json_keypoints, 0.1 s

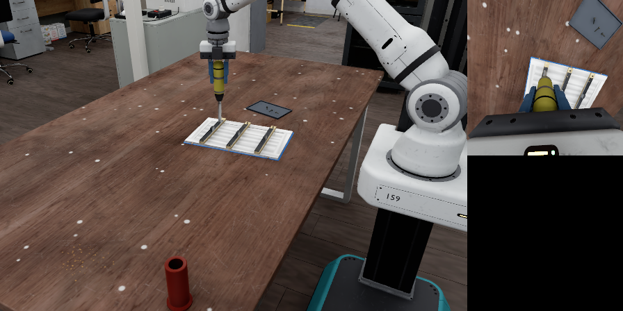R -90 -644 168, 2 2 -100, -43 90 1, 34. Base. Camera 979 -30 603, -76 -40 -51, -46 89 0
{"arm": {"points": [-93.3, -646.5, 288.4, -78.8, -668.8, 168.3, -102.0, -619.9, 168.6]}, "base": [0.0, 0.0, 0.000]}

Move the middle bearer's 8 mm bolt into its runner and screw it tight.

{"arm": {"points": [-92.8, -645.4, 302.5, -86.0, -652.8, 182.5, -94.5, -634.7, 182.6]}}
